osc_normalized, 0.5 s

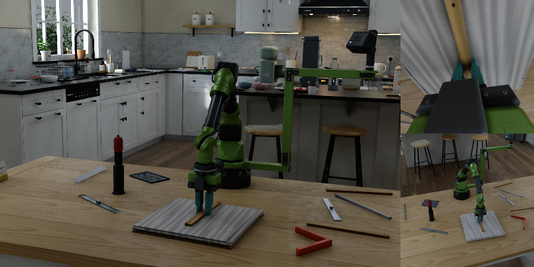R 439 36 792, 0 0 -100, -9 -100 0, 21. Camera 1947 514 1327, -93 -31 -18, -31 95 2

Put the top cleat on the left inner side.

[-0.001, -0.004, 0.043, 0.000, 0.000, 0.000, 0.14]
